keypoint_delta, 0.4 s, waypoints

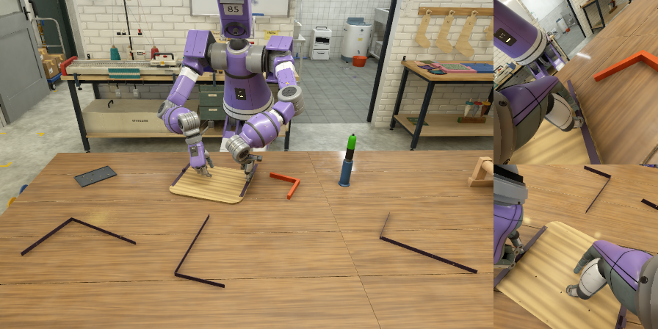R -138 734 1210, 38 84 38, -9 44 -89, 16, tips 15 25 124, 15 69 125, 7 43 74, -10 40 66. L 21 757 1195, 2 100 3, -25 3 -97, 5, tips 15 -32 124, 16 -61 125, 7 -45 64, -10 -43 57. Base. Camera 1547, 1 50 86, 100 -2 0

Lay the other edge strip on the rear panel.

R500500500500498504499502496t500499500i500500500m500500500r500500500 L497504500506499504503499494t501494499i501507498m500500500r500500500 B500500500
